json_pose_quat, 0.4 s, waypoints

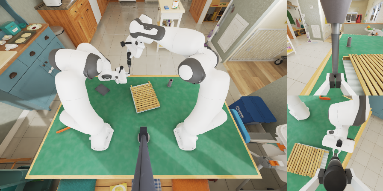R 597 117 1138, -25 50 -83, 87 50 3, 36. L 587 152 916, 26 -96 -14, -97 -26 0, 2. Head 0 60. Camera -93 0 1656, 50 0 -87, 0 -100 0
{"right": {"position": [0.597, 0.117, 1.138], "rotation": [0.245, -0.476, -0.829, -0.160], "gripper": 0.036}, "left": {"position": [0.587, 0.152, 0.916], "rotation": [0.399, 0.600, -0.459, 0.520], "gripper": 0.002}, "head": [-0.001, 1.048]}

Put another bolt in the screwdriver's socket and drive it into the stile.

{"right": {"position": [0.597, 0.117, 1.140], "rotation": [0.243, -0.477, -0.829, -0.160], "gripper": 0.026}, "left": {"position": [0.588, 0.152, 0.918], "rotation": [0.399, 0.599, -0.458, 0.521], "gripper": 0.000}, "head": [-0.002, 1.049]}
